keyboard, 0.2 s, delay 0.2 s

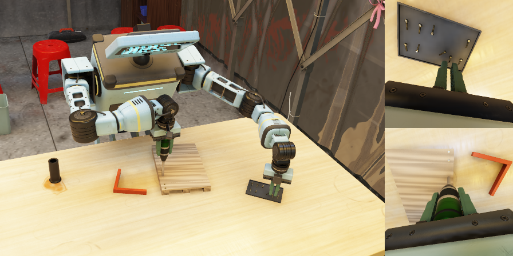R -28 994 1371, 0 100 0, -90 0 -43, 38. L 428 1115 1309, -1 100 0, 97 0 -23, 9. Base. Camera 1150, 5 54 84, 100 -9 0

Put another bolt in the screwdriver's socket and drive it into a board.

R> d1 x37 L> f5
